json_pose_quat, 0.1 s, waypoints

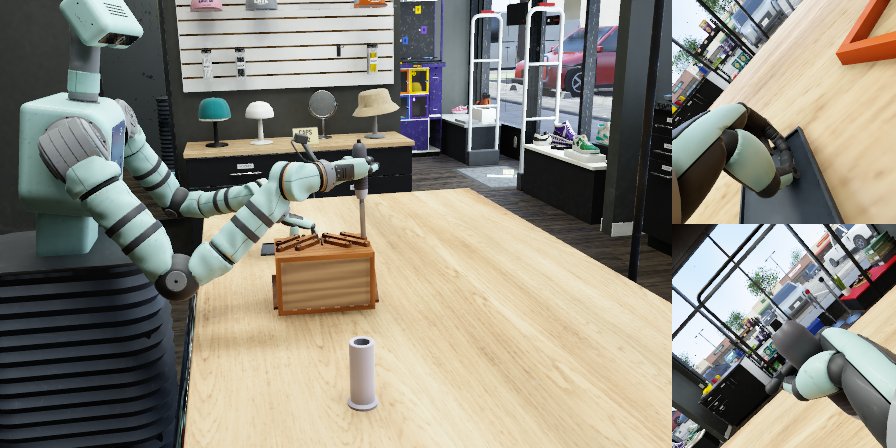R 649 -156 301, 54 84 4, 84 -54 -1, 0, tips 11 48 97, 17 24 96, 5 35 64. L 549 168 0, 14 -5 -99, -99 0 -14, 0, tips 14 -33 90, 16 -44 91, 5 -37 60. Base. Camera 354 -1507 543, 16 95 -27, 99 -17 -3
{"right": {"position": [0.649, -0.156, 0.301], "rotation": [0.351, -0.609, -0.328, -0.631], "gripper": 0.000, "thumb": [0.011, 0.048, 0.097], "index": [0.017, 0.024, 0.096], "middle": [0.005, 0.035, 0.064]}, "left": {"position": [0.549, 0.168, 0.000], "rotation": [0.032, -0.703, 0.707, -0.067], "gripper": 0.000, "thumb": [0.014, -0.033, 0.090], "index": [0.016, -0.044, 0.091], "middle": [0.005, -0.037, 0.060]}, "base": [0.000, 0.000, 0.000]}

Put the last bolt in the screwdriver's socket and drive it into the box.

{"right": {"position": [0.650, -0.156, 0.297], "rotation": [0.351, -0.609, -0.326, -0.632], "thumb": [0.018, 0.058, 0.091], "index": [0.019, 0.017, 0.090], "middle": [0.005, 0.035, 0.061]}, "left": {"position": [0.550, 0.168, -0.001], "thumb": [0.014, -0.034, 0.090], "index": [0.016, -0.042, 0.091], "middle": [0.005, -0.036, 0.060]}, "base": [0.000, 0.001, 0.000]}
